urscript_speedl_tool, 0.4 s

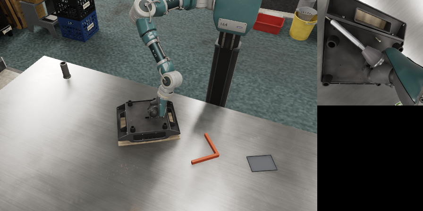R -55 897 841, -85 52 4, 48 82 -31, 0, tips 36 64 102, 19 34 73, 6 33 72, -9 28 69, -21 28 68. Base. Camera 1010, 0 71 70, 100 -1 0

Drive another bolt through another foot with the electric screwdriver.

speedl(in_tool([0.010, -0.042, -0.005, 0.69, 0.15, 0.10]), a=5)
rq_move(255)
set_thumb([0.000, 0.000, 0.000])
set_index([0.000, 0.000, 0.000])
set_middle([0.000, 0.000, 0.000])
set_ring([0.000, 0.000, 0.000])
set_little([0.000, 0.000, 0.000])
set_base([0.000, 0.000, 0.000])
